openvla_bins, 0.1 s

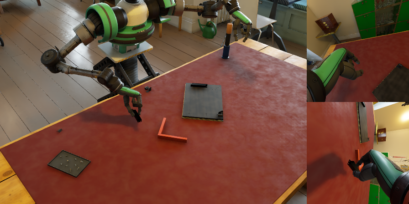R -81 52 1474, 22 98 2, 92 -21 32, 5, tips 15 32 125, 16 60 126, 7 44 65, -10 43 57, -21 41 52. L 434 -314 1569, -10 95 28, -89 -21 41, 11, tips 15 -29 125, 15 -65 126, 6 -44 74, -10 -40 67, -21 -39 60. Base. Camera 1720, 0 -82 -58

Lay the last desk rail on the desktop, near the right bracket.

144 125 130 128 117 120 0 128 128 128 128 128 128 128 128 128 128 128 128 128 128 128 128 128 128 128 128 128 30 128 128 128 128 128 128 128 128 128 128 128 128 128 128 128 128 128 128
